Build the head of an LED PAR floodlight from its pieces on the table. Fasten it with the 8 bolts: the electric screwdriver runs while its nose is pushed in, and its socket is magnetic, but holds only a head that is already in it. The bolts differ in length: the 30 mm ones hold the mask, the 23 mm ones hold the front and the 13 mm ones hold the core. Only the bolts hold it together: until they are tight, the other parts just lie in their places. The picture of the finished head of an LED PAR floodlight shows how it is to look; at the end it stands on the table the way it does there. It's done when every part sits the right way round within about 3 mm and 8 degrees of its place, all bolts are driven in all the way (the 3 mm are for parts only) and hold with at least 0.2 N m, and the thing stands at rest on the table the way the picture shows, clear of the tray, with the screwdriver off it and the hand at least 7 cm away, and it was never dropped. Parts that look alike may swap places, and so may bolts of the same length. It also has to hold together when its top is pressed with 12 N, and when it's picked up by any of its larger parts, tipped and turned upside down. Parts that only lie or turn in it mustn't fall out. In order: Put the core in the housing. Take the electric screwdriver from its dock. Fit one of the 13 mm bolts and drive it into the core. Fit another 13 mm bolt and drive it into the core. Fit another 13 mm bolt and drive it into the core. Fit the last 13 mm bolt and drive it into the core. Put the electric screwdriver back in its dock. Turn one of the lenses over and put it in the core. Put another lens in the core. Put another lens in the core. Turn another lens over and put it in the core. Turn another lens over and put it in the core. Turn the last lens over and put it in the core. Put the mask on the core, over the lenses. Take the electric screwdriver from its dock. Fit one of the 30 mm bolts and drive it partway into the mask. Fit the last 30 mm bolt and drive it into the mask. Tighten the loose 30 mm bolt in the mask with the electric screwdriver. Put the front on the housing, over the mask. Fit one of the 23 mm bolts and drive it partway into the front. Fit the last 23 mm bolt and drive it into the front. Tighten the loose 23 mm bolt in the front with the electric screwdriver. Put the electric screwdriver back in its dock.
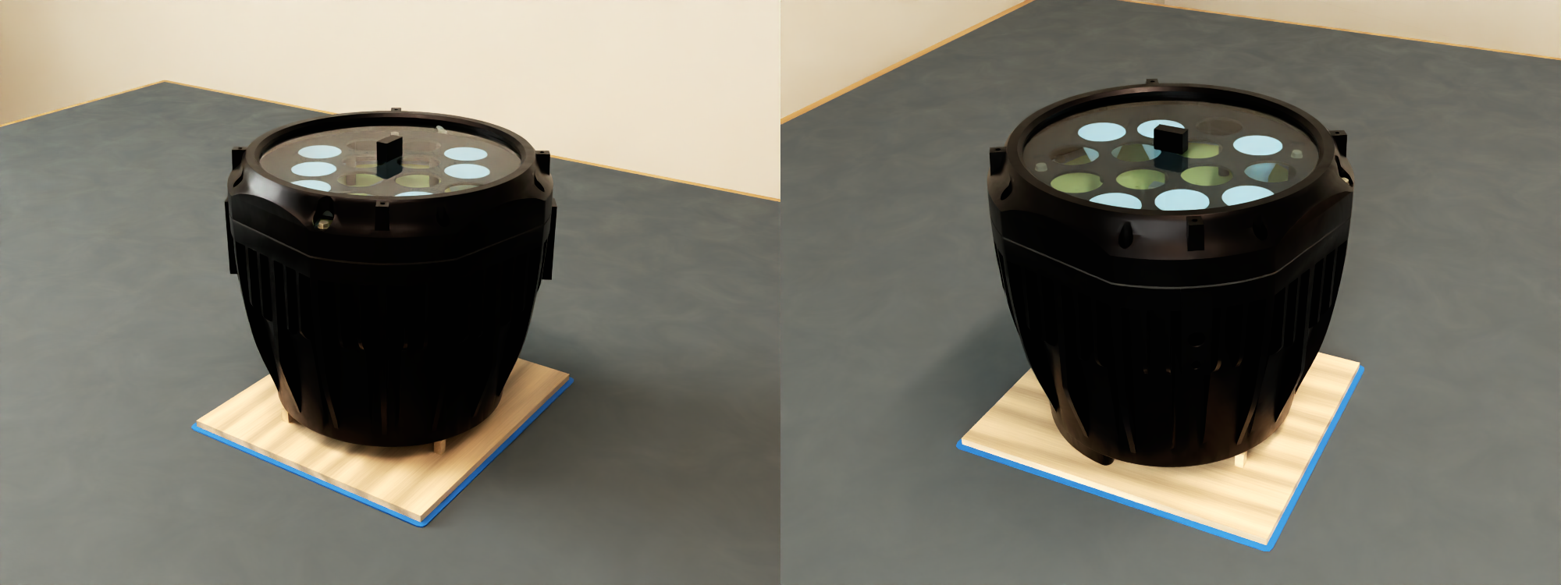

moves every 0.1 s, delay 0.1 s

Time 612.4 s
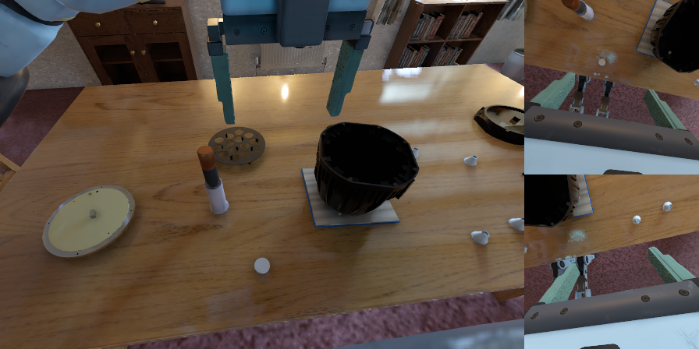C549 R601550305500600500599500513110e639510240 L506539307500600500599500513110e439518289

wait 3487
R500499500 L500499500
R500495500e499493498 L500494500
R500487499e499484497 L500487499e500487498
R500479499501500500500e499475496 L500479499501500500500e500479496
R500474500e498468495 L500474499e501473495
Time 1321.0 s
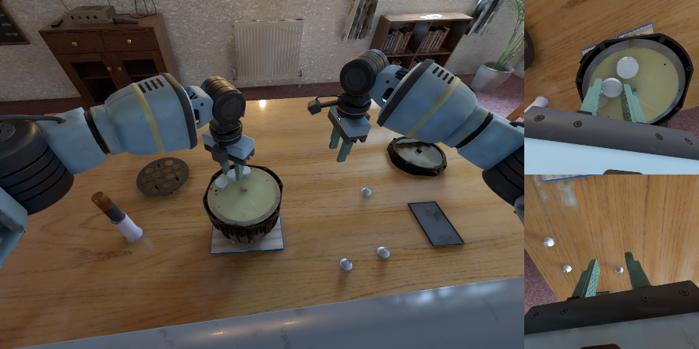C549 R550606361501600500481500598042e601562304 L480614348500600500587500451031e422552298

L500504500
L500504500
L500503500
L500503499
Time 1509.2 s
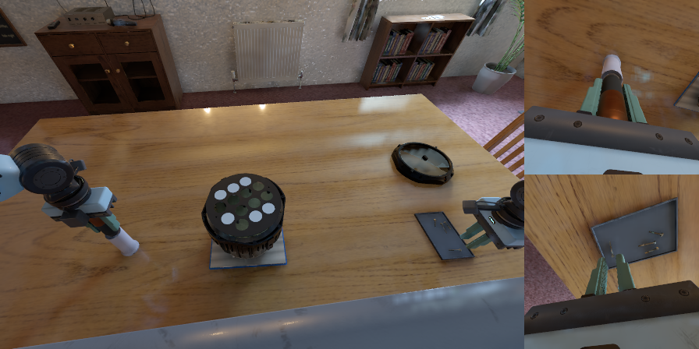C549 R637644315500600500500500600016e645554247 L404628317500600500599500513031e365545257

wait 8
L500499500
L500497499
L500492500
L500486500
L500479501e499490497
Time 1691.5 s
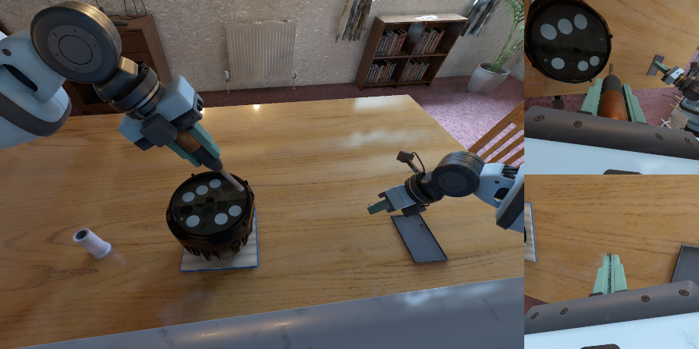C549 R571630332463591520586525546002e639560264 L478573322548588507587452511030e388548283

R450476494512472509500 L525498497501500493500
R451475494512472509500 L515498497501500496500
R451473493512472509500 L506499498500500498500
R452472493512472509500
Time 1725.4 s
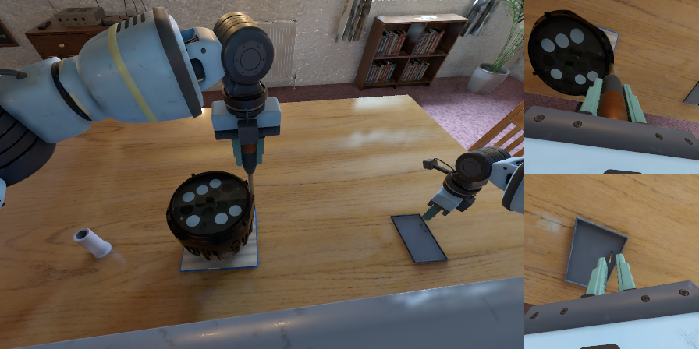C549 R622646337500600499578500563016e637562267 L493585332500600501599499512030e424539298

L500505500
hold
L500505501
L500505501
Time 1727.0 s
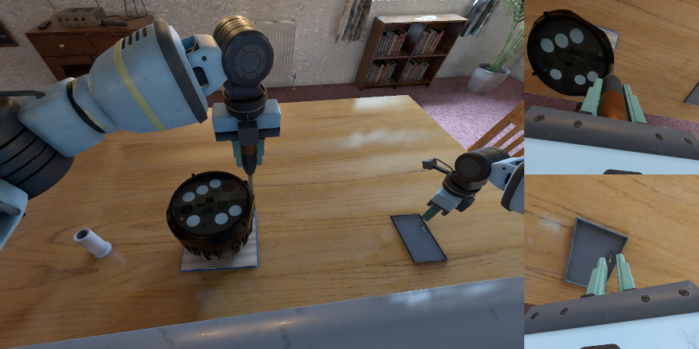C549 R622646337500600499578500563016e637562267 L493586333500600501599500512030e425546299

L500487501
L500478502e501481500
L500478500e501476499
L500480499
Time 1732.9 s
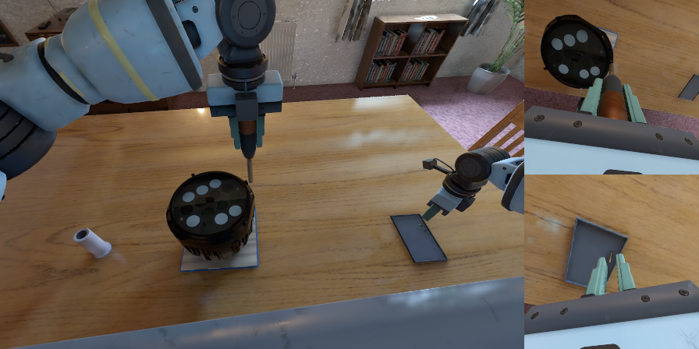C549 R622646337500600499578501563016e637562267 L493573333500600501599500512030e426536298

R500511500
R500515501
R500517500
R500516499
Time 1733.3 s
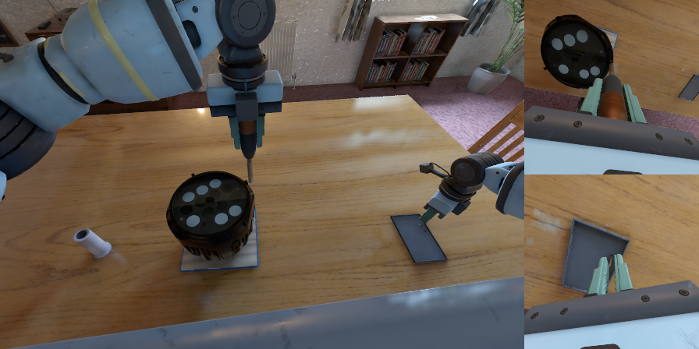C549 R622651337500600499578501563011e636564268 L493573333500600501599500512030e426536298

R500514499
R500511500
R500508500
R499505500
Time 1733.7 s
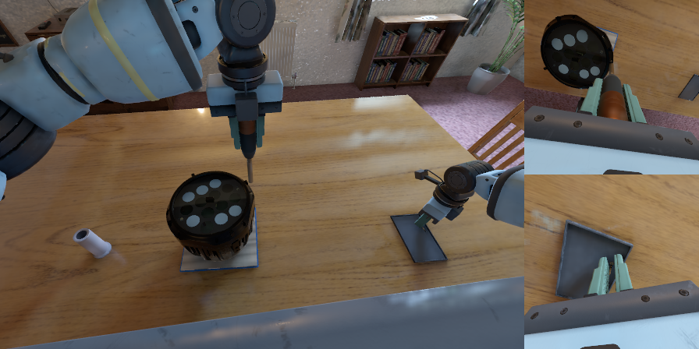C549 R622657336500600499578501563011e635567269 L493573333500600501599500512030e426536298

R499506499
R499507499
hold
R501504500500500500489
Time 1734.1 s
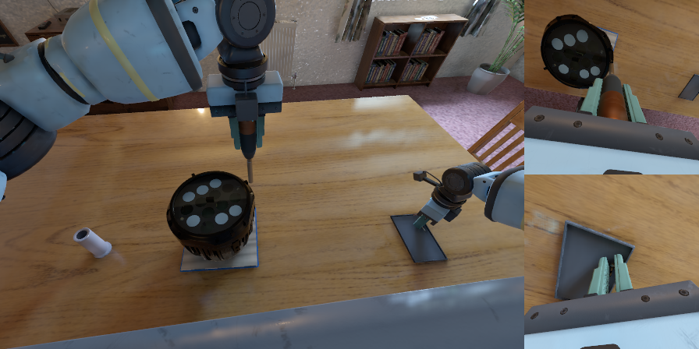C549 R622658336500600499578500563011e635567270 L493574333500600501599499512030e426536299

hold
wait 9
R500503500
R500502500
R500500500
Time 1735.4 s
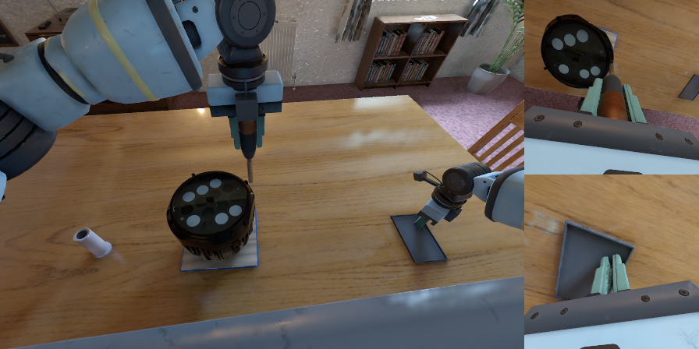C549 R622658336500600500578500563006e635567270 L493573333500600501599499512030e426536299

R499499500
R498498500
R497497500
R497499500
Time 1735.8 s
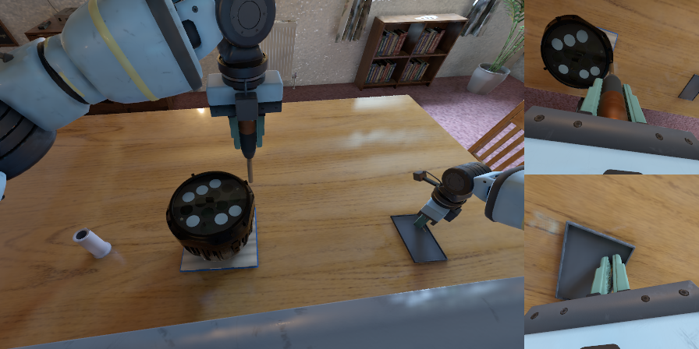C549 R621658336500600499578500563006e635567269 L493573333500600501599500512030e426536298

R498502501
hold
R500502500
hold
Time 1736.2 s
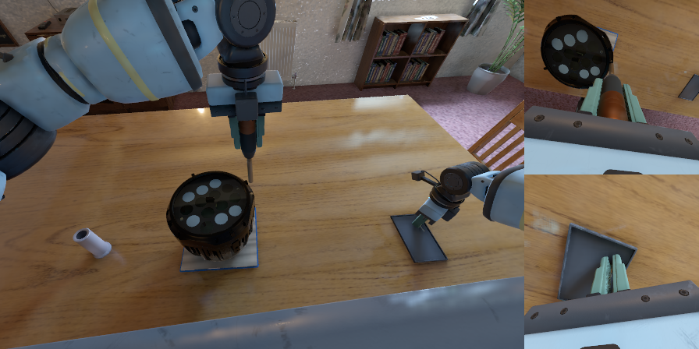C549 R620658337500600499578500563006e634567270 L493573333500600501599500512030e426536298

R500501499500500500514
R500501499500500500505
hold
R500501500
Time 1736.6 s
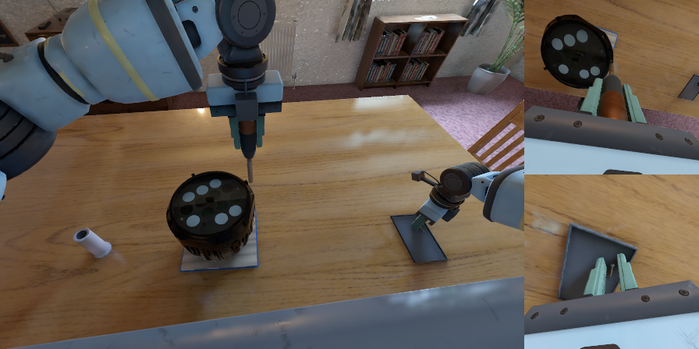C549 R620658336500600500578500563012e635567270 L493573333500600501599500512030e426536298

hold
R500501500500501500500
R500501499500503500500
R500501498500507500500
R501501496500510500500
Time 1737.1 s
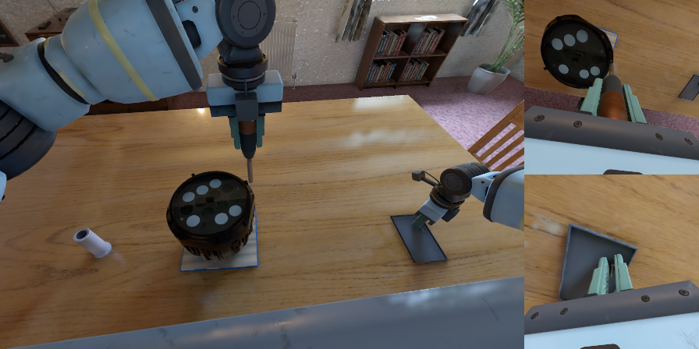C549 R620658336500600500579500561011e635567269 L493573333500600501599500512030e426536298

R502501494499512500500
R503501493499515500500
R503501493500516500500
R503502493500515500500
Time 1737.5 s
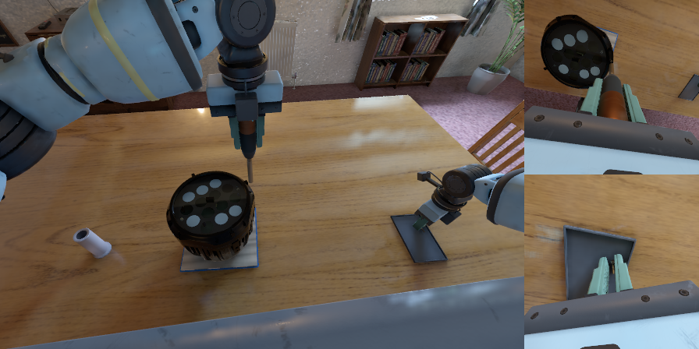C549 R621658334500600500589500546011e636567268 L493573333500600501599499512030e426536298

R503502494499512500500
R501503496499509500500
R501504497500505500500
R501504497499503500500
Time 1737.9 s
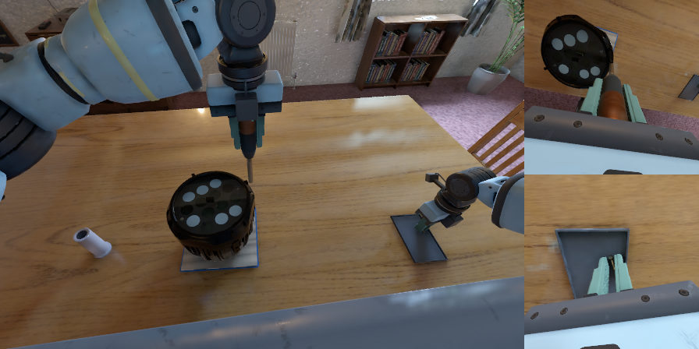C549 R622658333500600500596500528011e636566267 L493573333500600501599499512030e426536298

R501504497499501500500
R501504498499500500489
hold
R500504499
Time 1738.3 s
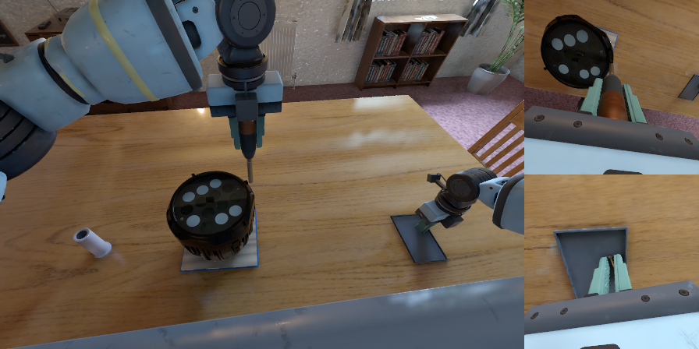C549 R622658332500600500597500526002e637566266 L493574333500600501599499512030e426536298

hold
hold
hold
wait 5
R500501499 L500499498500500497500
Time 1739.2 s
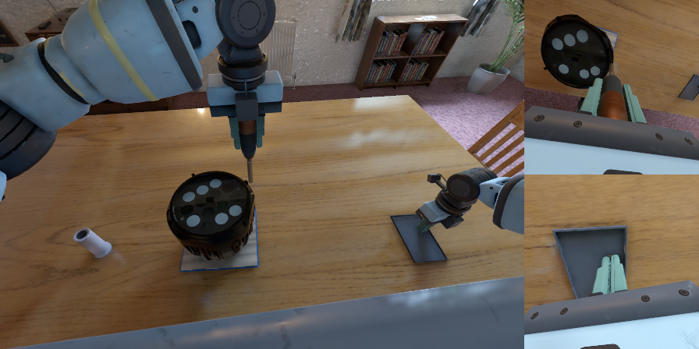C549 R622658332500600500597500526002e637566266 L493573333500600501599499512030e426536298

R499497499500499500500 L499499495501500494500
R495491499501498501500 L498499491501500489500
R490484501502496502500 L497499487502500483500e465514493
R480479500503493504500 L495499486502500478500
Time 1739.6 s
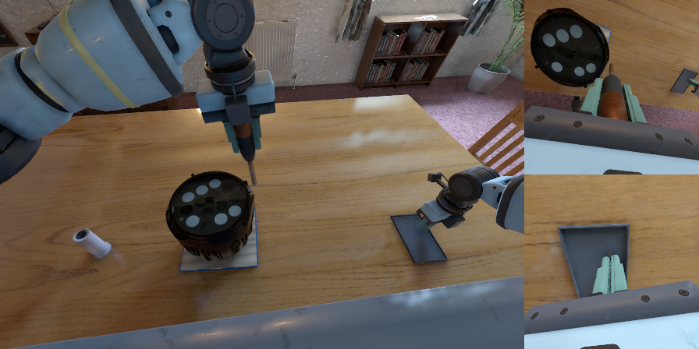C549 R620656331499600501596501528002e637565265 L492573330513599503598486512030e420539297

R470477499504489506500 L495499485502500475500
R463476498505486508500 L496497486502500477500
R457477495506484510500 L496497487502500480500
R454478495506483510500 L497497490501500485500
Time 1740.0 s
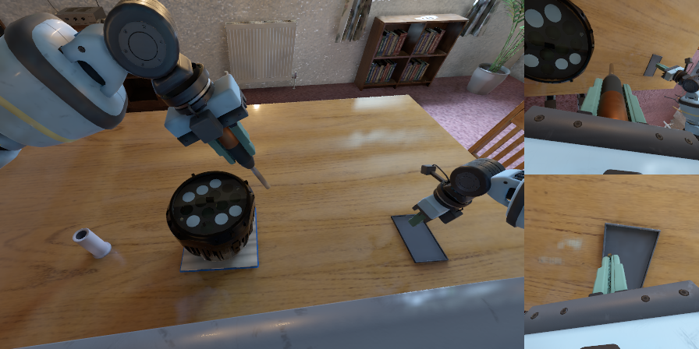C549 R607645331489599506589507545002e640561262 L491572323546588507588453511030e401550291

R452479496506483511500e501493500 L499499493501500490500
R452479498507483511500 L500499497
R451478500507483511500 L500500500500500499500
R451478499506482511500 L500500500
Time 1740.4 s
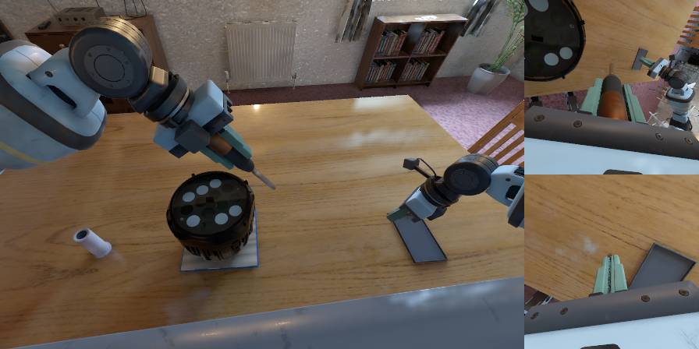C549 R585636330471595511572515567002e640558261 L490572321557582508581443510030e394556286

R452477499507482510500
R451477498507483510500
R451477497507483511500
R452477497507482511500
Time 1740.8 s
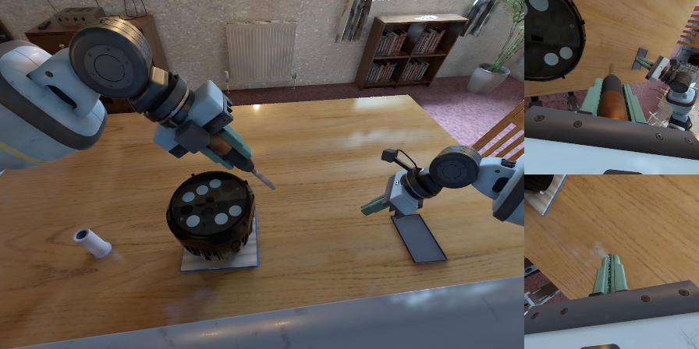C549 R564626329454588510549516585002e638560265 L490572321557582508581443510030e394556286

R453478496507482511500
R453477495507483511500e489507518
R453476494507483510500
R452476495507483510500
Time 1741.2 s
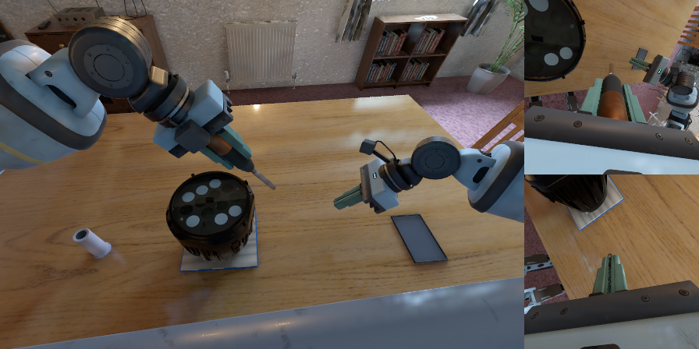C549 R543615327438578504522512597002e634563271 L490572321557582508581443510030e394556286

R452476497506483510500
R456478498506485509500
R462480498505487508500
R469484497504490506500e483504517
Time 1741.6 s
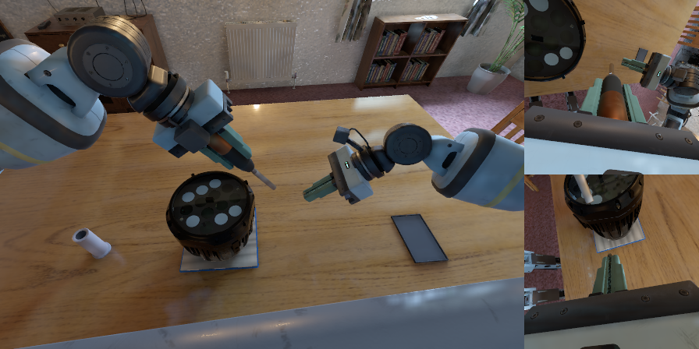C549 R522605325428569495496504600002e626569282 L490572321557582508581443510030e394556286

R476489497503493505500
R484493498
R491498498500499501500
R496498499
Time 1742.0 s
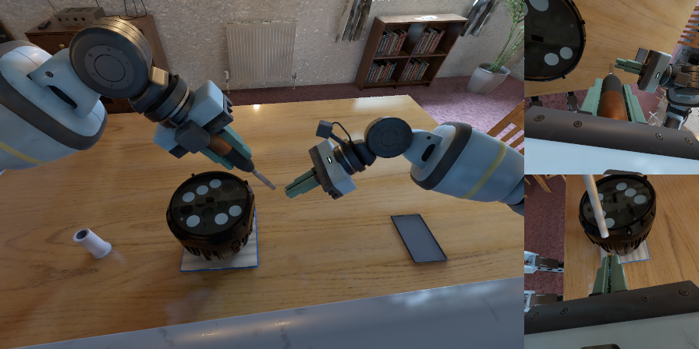C549 R513601325425565490487500599002e620571288 L490572321557582508581443510030e394556286

hold
hold
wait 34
R498501500
R494502499
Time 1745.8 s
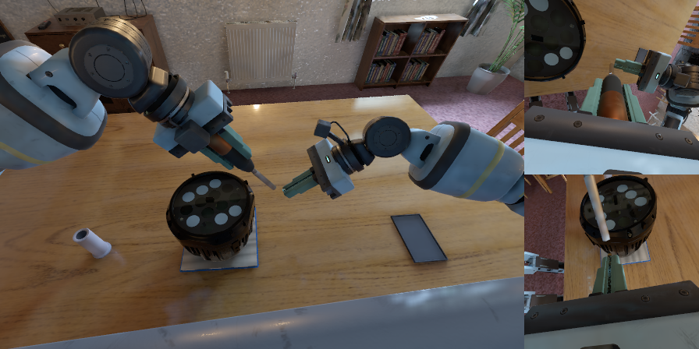C549 R512601324424565490487500599002e619571288 L490572321557582508581443510030e394556286

R491502499
R491499499
R493496499
R495495499
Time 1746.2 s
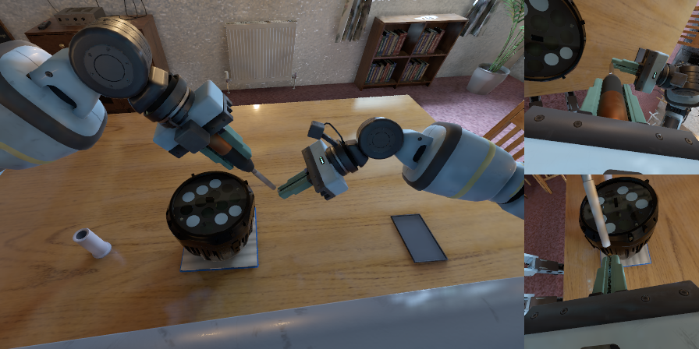C549 R509601324424565490487500599002e617572290 L490572321557582508581443510030e394556286

R496494499
R497495499
R499497499
R500499500
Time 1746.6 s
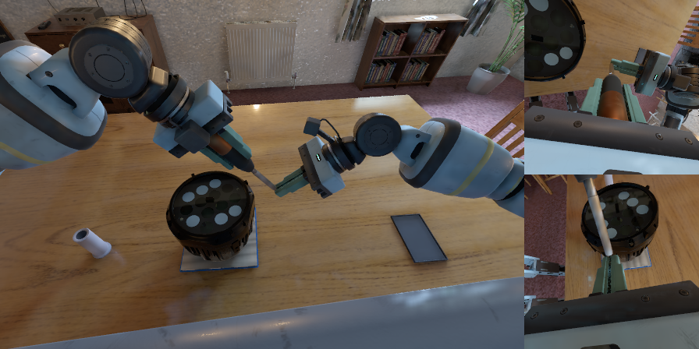C549 R507599324424565490487500599002e616571291 L490572321557582508581443510030e394556286

R501499501
hold
hold
R499500500
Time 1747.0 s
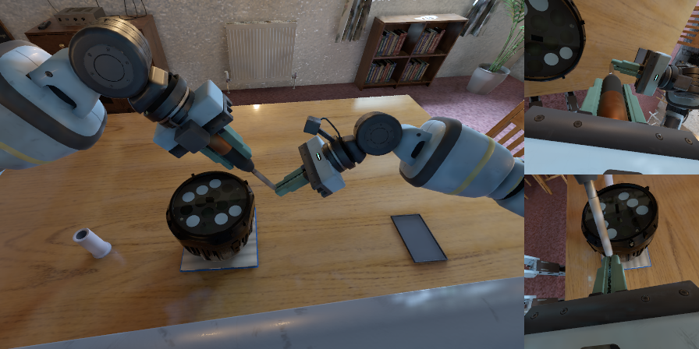C549 R508598324424565490487500599002e616571291 L490572321557582508581443510030e394556286

hold
R499501499
hold
hold
